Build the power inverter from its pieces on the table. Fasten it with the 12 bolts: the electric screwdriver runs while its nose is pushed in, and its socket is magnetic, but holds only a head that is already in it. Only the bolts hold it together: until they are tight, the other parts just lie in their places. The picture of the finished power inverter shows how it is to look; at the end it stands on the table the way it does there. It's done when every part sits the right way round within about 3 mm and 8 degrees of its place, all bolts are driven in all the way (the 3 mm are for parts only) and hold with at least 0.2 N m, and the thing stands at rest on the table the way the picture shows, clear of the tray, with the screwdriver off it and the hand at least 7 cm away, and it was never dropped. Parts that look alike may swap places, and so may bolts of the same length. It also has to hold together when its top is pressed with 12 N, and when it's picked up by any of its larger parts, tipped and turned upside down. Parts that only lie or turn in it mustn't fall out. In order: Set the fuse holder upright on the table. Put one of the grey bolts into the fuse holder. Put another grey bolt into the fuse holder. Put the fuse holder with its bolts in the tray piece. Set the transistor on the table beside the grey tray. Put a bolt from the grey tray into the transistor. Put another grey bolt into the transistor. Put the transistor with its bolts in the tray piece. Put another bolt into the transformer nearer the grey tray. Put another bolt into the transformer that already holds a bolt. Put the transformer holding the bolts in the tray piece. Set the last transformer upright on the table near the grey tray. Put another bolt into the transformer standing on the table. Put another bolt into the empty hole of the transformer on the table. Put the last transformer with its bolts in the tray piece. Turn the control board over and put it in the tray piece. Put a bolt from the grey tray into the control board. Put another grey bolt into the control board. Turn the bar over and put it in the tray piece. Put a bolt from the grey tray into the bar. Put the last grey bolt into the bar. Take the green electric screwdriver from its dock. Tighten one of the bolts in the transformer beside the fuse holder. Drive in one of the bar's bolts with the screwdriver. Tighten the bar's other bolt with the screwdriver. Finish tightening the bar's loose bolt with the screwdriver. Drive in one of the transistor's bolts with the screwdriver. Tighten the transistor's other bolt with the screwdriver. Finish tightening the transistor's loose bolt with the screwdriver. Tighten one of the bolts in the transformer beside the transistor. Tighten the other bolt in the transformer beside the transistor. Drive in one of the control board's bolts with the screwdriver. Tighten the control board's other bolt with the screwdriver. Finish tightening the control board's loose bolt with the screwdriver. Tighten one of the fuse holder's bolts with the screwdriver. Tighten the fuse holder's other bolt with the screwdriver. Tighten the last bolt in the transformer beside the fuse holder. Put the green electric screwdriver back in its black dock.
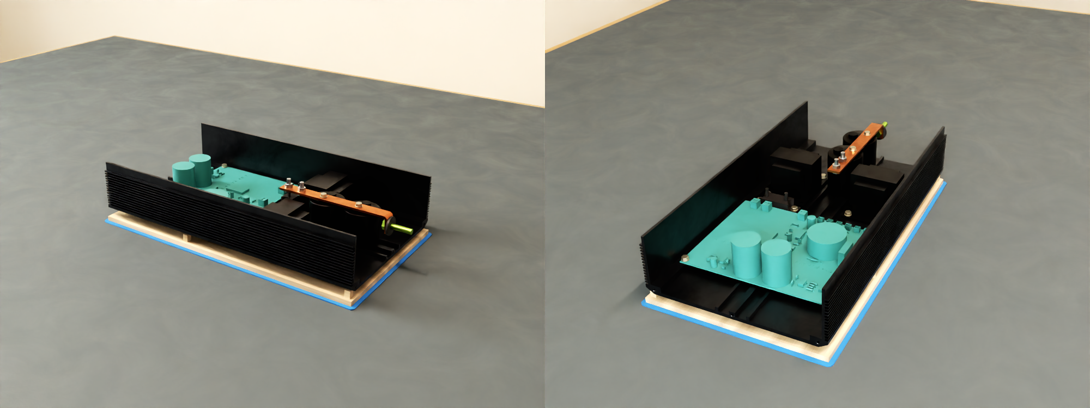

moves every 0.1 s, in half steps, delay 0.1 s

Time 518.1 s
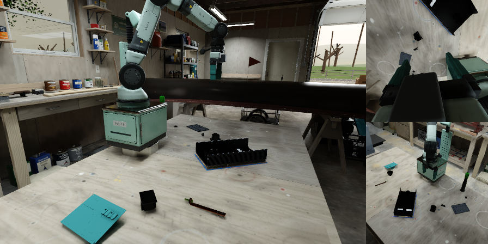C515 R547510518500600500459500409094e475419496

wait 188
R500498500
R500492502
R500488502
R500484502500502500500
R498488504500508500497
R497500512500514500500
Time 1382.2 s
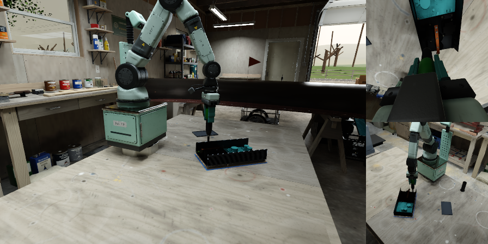C515 R535556477500600500526500403037e492428476

R500476500
R500462500
R501452494
R505458487
R506478483
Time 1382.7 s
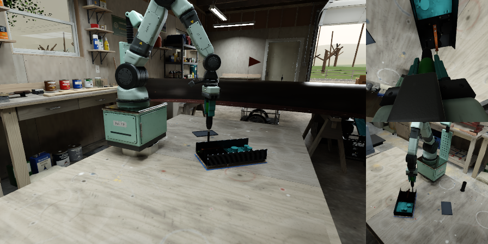C515 R535547476500600500526500403037e485424476

R506500481
R505520487
R503530492
R502526496
R500516498
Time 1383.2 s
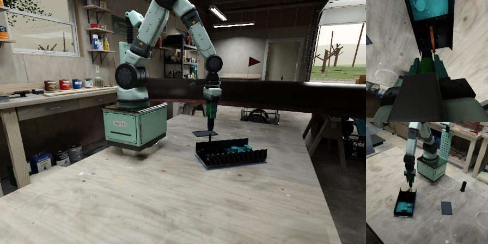C515 R536552473500600500526500403037e489426474

R500506500
hold
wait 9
R500502498
R500506496
R500506496
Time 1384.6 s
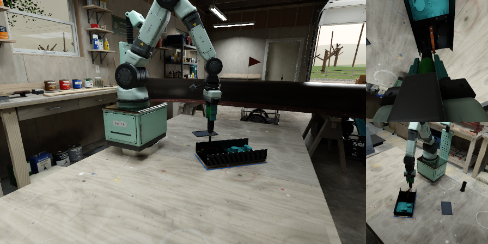C515 R536553473500600500526500403037e491427474

R500506498
R500508500
R500508500
R500506500
R500508500
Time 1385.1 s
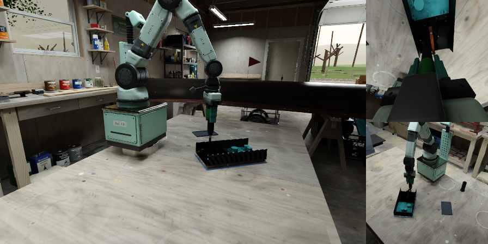C515 R536555472500600500526500403037e492428473

hold
hold
hold
R500506500
R498506500
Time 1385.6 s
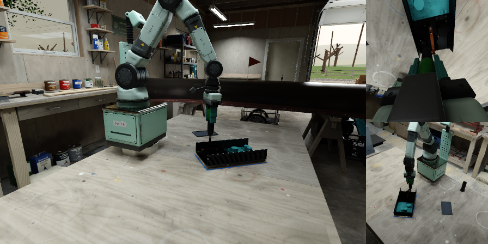C515 R537555472500600500526500403037e492428473

R498506500
hold
hold
R500506498
hold
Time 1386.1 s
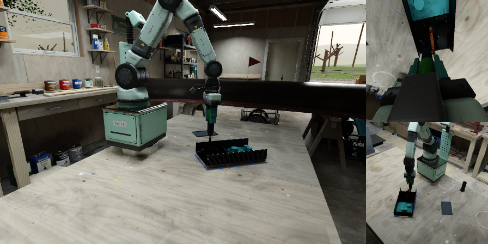C515 R536556472500600500526500403037e492428473

hold
R500506500
hold
hold
hold
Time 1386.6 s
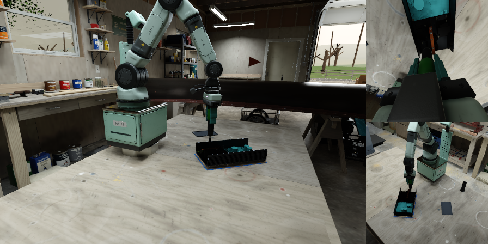C515 R537556472500600500527500404037e493429473

hold
hold
R500508500
R500510500
hold
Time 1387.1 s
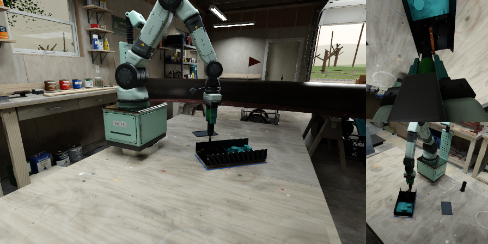C515 R537556472500600500526500403037e493429473

R498510500
R498512500
hold
hold
hold
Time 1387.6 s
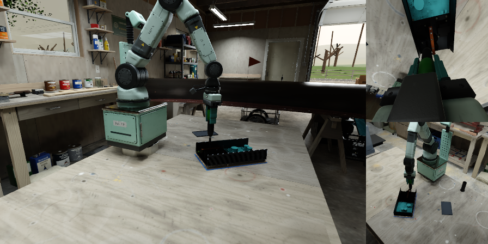C515 R537556472500600500526500403037e493429473

hold
hold
hold
hold
hold
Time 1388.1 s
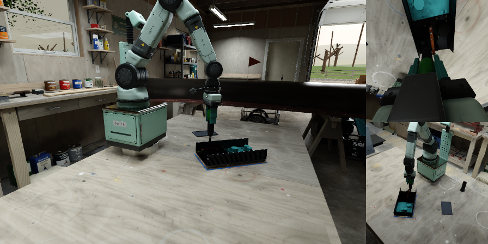C515 R537556472500600500526500403037e493429473

hold
hold
hold
R500510500
R500504500
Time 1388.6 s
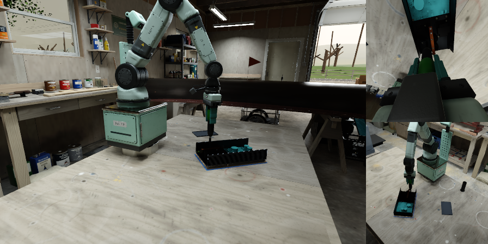C515 R537556472500600500526500403037e493429473

R500494500
R500478500
R502460500
R502440504
R501434510
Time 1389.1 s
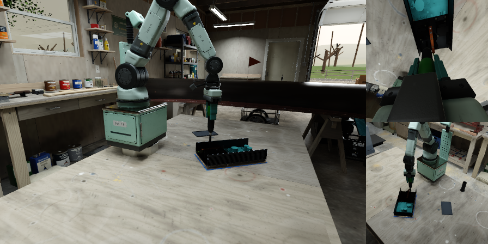C515 R537548473500600500526500403037e486425474

R502454516
R502478522
R503506524
R504528520
R504542516
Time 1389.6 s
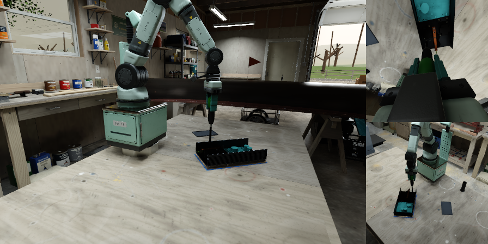C515 R538545478500600500526500403037e485424477

R503542510
R503528506
R500512502
R500502500
hold
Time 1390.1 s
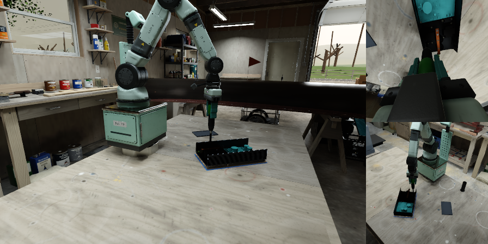C515 R538552479500600500526500403037e491427477

hold
R500498500
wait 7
R500502502
R500506502
R500508502
R500510502
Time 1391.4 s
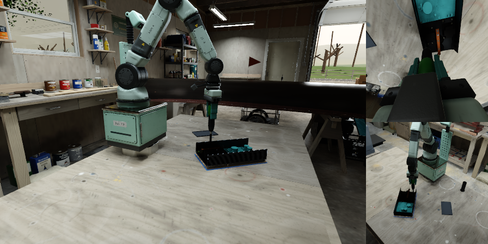C515 R538553480500600500526500403037e492427477

R500508502
hold
hold
R500502502500500500500
hold
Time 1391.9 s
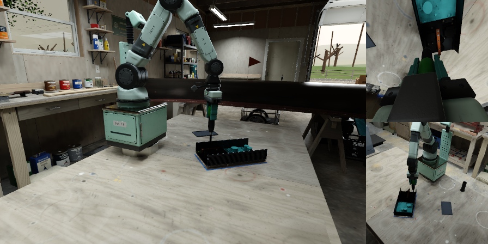C515 R538554480500600500526500403037e492428477

hold
hold
hold
hold
hold
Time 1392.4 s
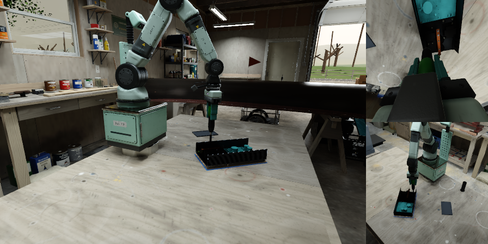C515 R538554480500600499526499403037e492428478

hold
R500504502
R500506502
R500508500
hold
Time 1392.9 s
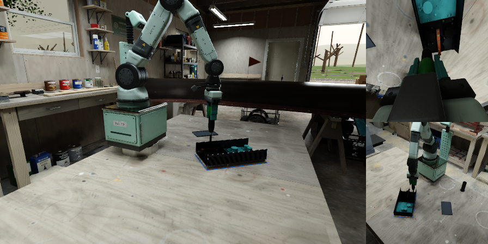C515 R538554480500600499526499403037e493428478

R500506502
R500506502
R500506500
R500508500
hold
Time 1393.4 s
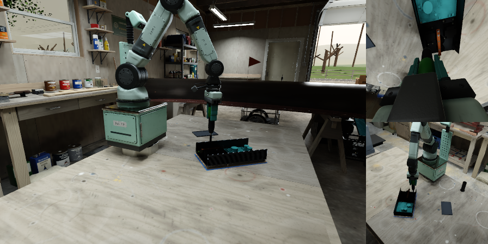C515 R538555480500600500526500403037e493428477

hold
R498508502
hold
R500508500
hold
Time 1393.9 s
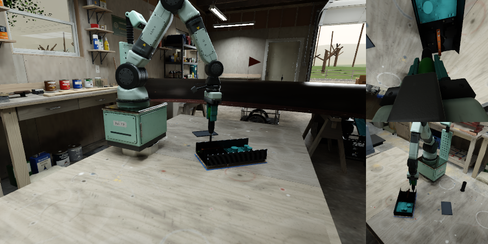C515 R538555480500600499526499403037e494429478

hold
hold
R498508502
hold
R500510500
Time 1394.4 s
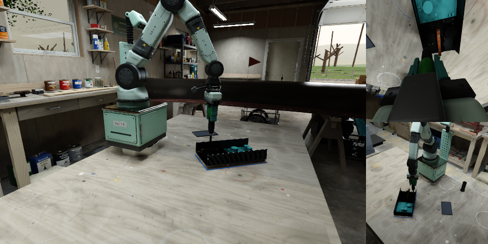C515 R538555480500600499526499403037e494429478

R500508500
hold
hold
hold
hold
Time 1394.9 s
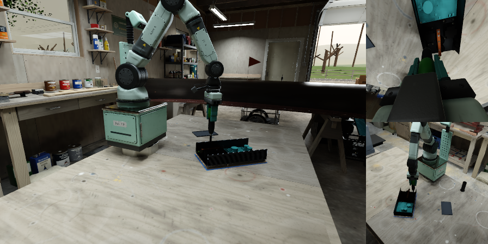C515 R538556480500600499526500403037e494429477

hold
hold
R500508500
hold
R498510500
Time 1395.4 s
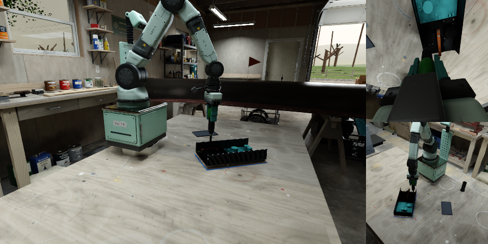C515 R538556480500600500526500403037e494429477

hold
hold
R500508502
hold
hold
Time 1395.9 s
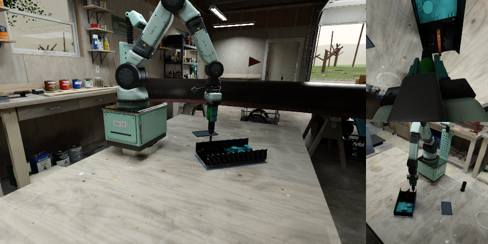C515 R538556480500600499526499403037e494429478

R498510500
hold
hold
R500508500
hold
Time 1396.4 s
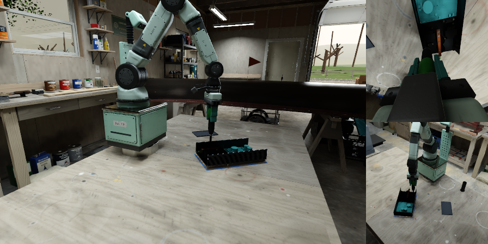C515 R538556480500600499526500403037e494429477

hold
R498510502
hold
hold
hold
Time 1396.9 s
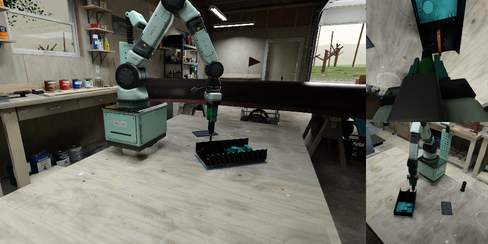C515 R538556480500600499526499403036e494429478

hold
hold
hold
hold
hold
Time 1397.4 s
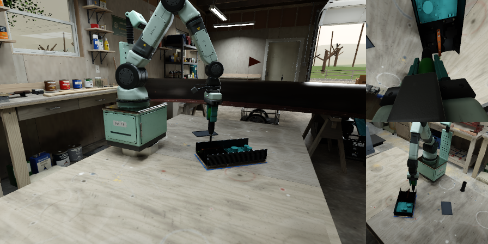C515 R538556480500600499526499403036e494429478

hold
hold
hold
hold
hold
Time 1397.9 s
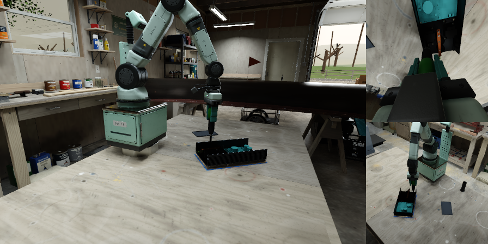C515 R538556480500600499526499403036e494429478

hold
hold
hold
hold
hold
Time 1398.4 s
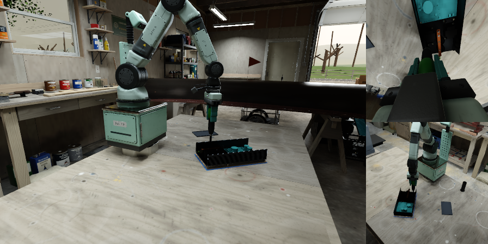C515 R538556480500600499526499403036e494429478

hold
hold
hold
hold
R498504500
R498496500
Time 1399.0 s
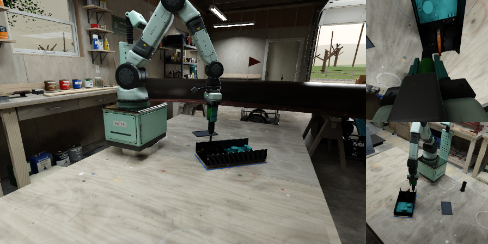C515 R538556480500600499526499403036e494429478

R498482500
R500468500
R502450500
R504436500
R502426502
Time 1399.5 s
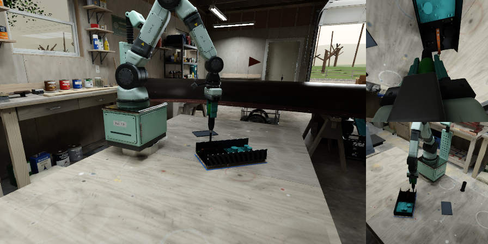C515 R538548480500600500526500403036e486424478

R504420502
R511422495
R523432489
R539448486
R551472484
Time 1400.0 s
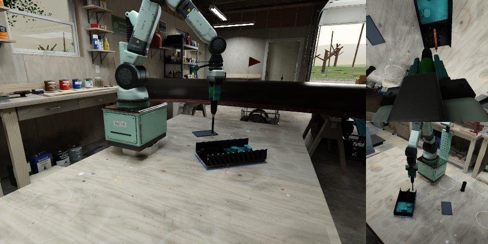C515 R542528479500600500526500403036e478420479

R555504484
R551532486
R537556490
R522570496
R506574499
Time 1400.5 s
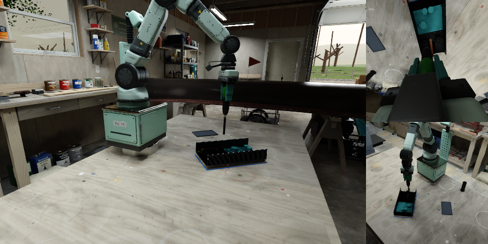C515 R554535475500600500526500403036e491427475

R498570502
R494554503
R494540503
R496524500
R498512500
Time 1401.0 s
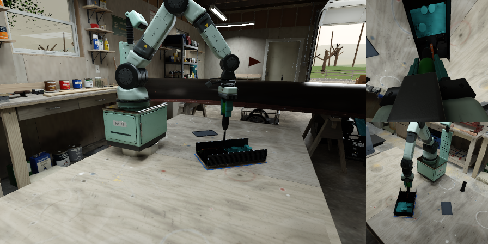C515 R554551476500600500526500403036e499432475

hold
hold
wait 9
R500500498
R500502498
R498502496
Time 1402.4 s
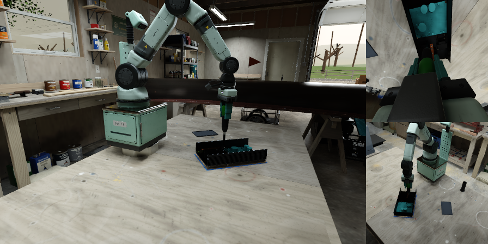C515 R554552476500600500526500403036e499433474

R498502496
hold
hold
hold
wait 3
R500502502
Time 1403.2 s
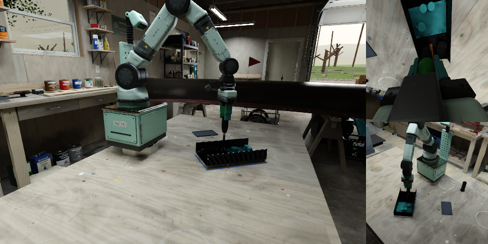C515 R553552475500600500526500403036e499433474

R500504504
R500506504
hold
hold
hold
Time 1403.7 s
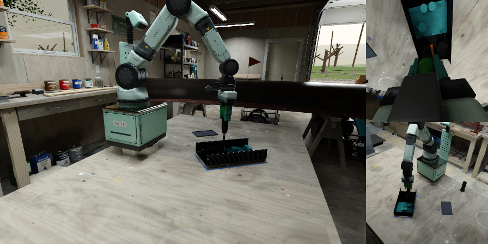C515 R554554476500600500526500403036e500433475

hold
hold
hold
hold
hold
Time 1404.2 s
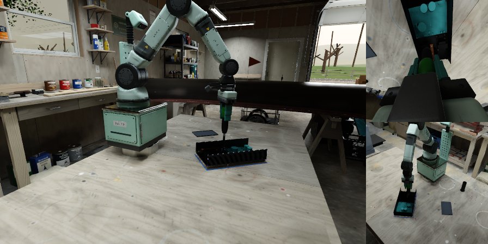C515 R554554476500600500526500403036e500433474

hold
hold
hold
hold
R500500500
R498500498
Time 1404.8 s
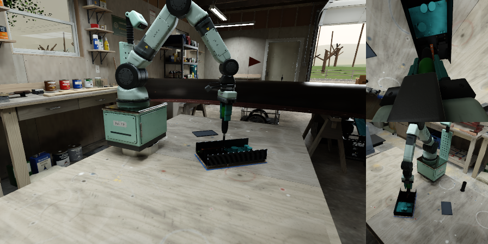C515 R554554476500600500526500403036e500433474

R500502498
hold
hold
R502502500
hold
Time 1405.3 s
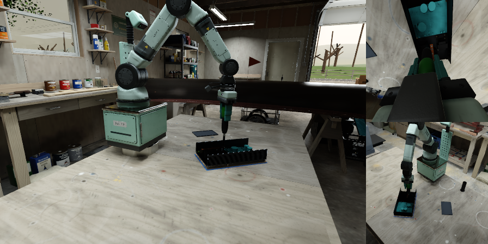C515 R554554475500600500526500403036e500434474

R502502500
R502502502
hold
R500504500
hold
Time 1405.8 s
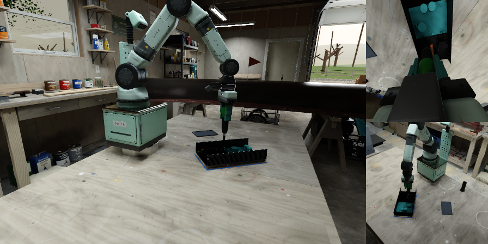C515 R554554476499600500526500403036e500434474

hold
hold
hold
hold
hold
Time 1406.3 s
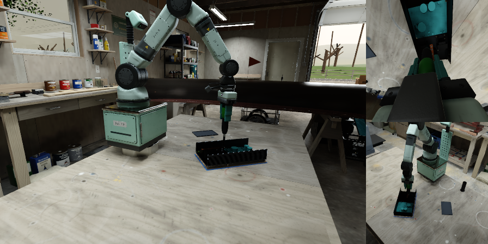C515 R554554475500600499526500403036e501434474

hold
hold
R500502500
R500506500
R500510500
hold
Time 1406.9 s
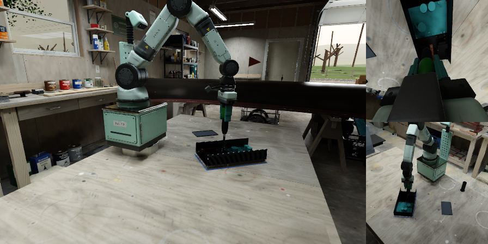C515 R554555475500600499526500403036e501434474

R500506500
R500508500
hold
R500508500
R500508500
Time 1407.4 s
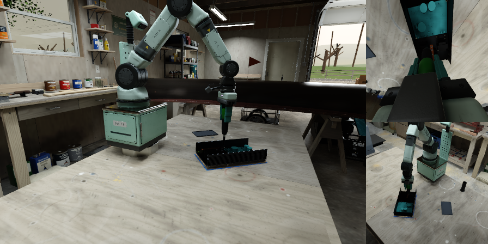C515 R554555475499600500526500403036e501434474

hold
R500510500
hold
hold
hold
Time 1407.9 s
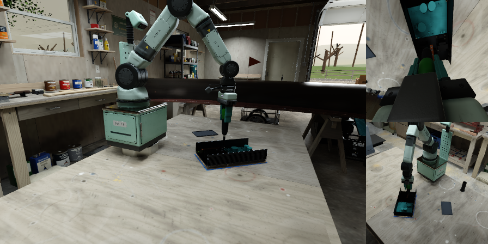C515 R554555475499600500526500403036e501435474

hold
hold
hold
R500510500
hold
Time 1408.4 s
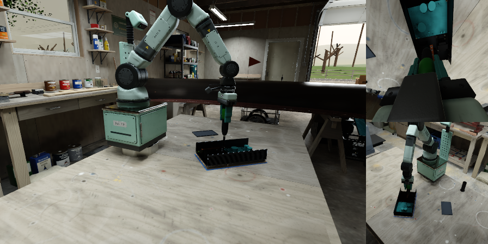C515 R554555475499600500526500403036e501435474

hold
hold
hold
hold
hold
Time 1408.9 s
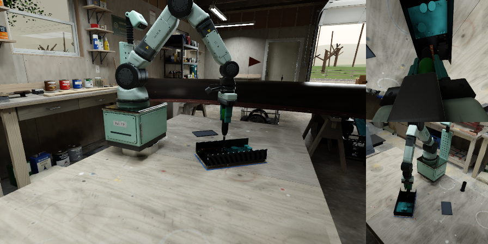C515 R554556475499600500526500403036e502435474

hold
hold
R498510500
hold
hold
